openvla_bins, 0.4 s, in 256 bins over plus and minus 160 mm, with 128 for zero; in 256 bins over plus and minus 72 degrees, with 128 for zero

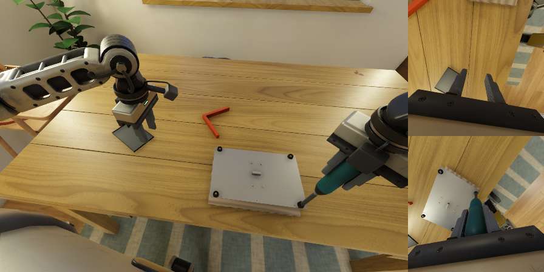R 264 78 344, -1 64 77, 61 61 -50, 31. L -154 -12 483, 0 64 77, -26 74 -62, 40. Base. Head 18 50. Camera 544, 0 -64 -77

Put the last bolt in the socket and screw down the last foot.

128 129 129 128 128 128 48 128 128 128 128 128 128 92 128 128 128 128 128
